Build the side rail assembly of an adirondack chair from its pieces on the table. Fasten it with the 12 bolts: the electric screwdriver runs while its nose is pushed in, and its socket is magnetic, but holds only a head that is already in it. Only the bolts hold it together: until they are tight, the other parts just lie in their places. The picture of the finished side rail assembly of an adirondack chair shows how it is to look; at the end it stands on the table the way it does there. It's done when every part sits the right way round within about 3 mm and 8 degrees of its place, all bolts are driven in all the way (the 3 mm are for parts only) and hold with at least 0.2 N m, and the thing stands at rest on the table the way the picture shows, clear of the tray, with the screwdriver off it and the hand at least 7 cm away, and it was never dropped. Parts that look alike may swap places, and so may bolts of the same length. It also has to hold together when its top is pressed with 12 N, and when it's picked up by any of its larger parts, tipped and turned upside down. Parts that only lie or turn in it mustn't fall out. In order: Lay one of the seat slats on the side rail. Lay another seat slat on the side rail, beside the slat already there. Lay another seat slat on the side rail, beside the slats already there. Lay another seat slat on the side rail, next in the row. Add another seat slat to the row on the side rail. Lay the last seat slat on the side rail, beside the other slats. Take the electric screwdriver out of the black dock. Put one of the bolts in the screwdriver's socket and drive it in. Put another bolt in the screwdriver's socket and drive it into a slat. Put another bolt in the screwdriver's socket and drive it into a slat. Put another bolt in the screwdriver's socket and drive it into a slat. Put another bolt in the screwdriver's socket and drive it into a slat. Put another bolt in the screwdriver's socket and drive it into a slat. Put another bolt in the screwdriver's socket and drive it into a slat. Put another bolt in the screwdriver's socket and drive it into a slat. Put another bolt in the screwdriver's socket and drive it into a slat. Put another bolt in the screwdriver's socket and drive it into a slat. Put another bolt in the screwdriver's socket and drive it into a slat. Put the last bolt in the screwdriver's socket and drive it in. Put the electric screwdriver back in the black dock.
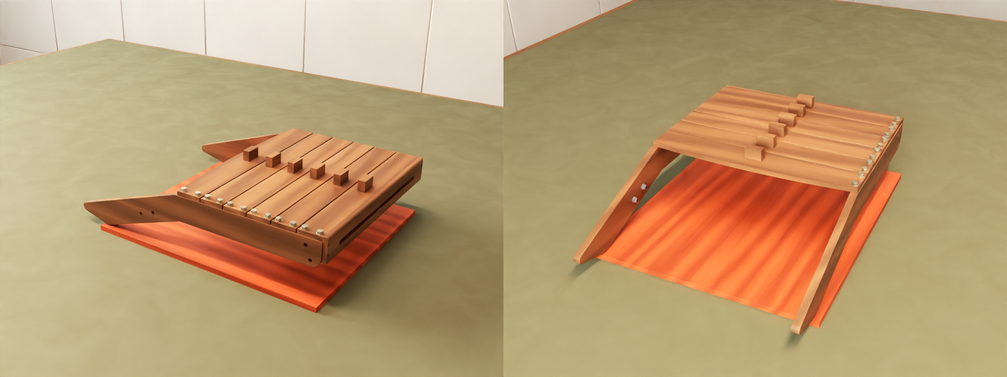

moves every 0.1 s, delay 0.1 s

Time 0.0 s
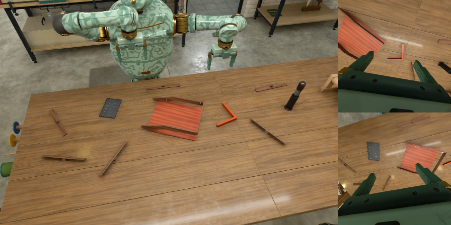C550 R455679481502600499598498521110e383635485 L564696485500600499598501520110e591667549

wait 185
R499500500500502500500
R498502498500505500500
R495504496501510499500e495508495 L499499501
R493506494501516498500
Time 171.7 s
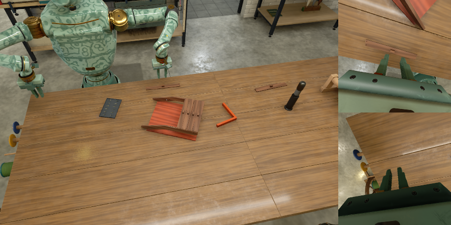C550 R325731468502600498598498519017e257678496 L487744525500600500402500478032e501676593

hold
hold
hold
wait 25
L500502501
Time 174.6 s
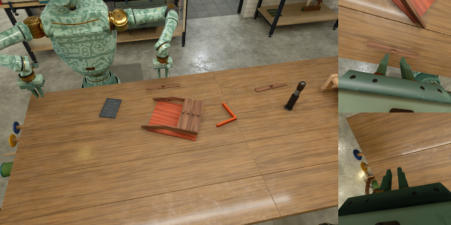C550 R325731468502600498598498519017e257678496 L487744525500600501402500481032e501676594

L499510503
L499519504500501500500
L500526506
L500529506500501500500
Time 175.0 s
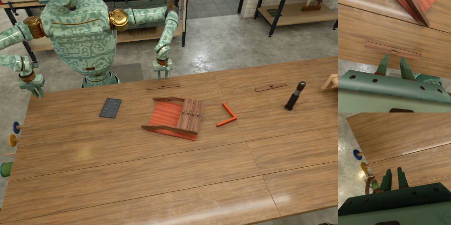C550 R325731468502600498598498519017e257678496 L487750526500600501402500482032e501676594

L499524504
L499518502499501500500
L500515501
L500514501
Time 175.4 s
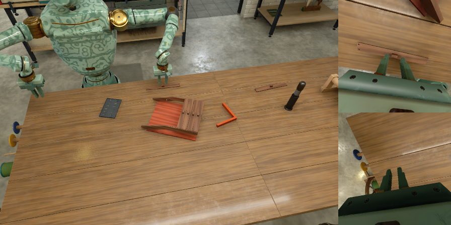C550 R325731468502600498598498519017e257678496 L487761528500600500401500483032e501678592

L500513501
L500511500
L500506500
hold
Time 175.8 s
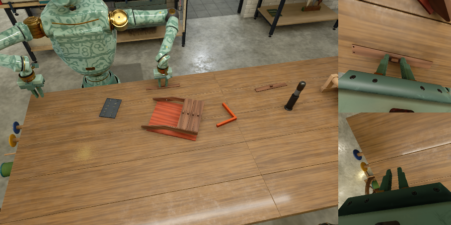C550 R325731468502600498598498519017e257678496 L487766528500600500401500483032e501680591

hold
L500499500500500499468
hold
L500500500500500500500
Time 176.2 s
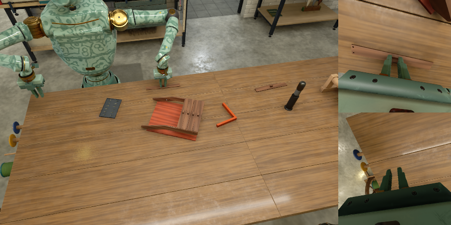C550 R325731468502600498598498519017e257678496 L487766528501600500401501483017e501680590

hold
hold
L499499501
hold
hold
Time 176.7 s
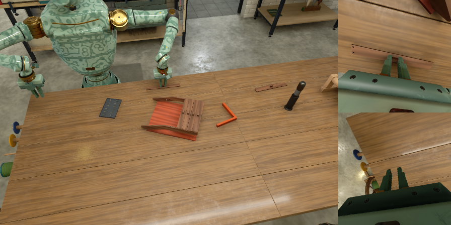C550 R325731468502600498598498519017e257678496 L487766528500600500401500483017e501680590

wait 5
L500499500
L500491500
L500481499500499500500
L500473499500494500500
L500470497500486500500
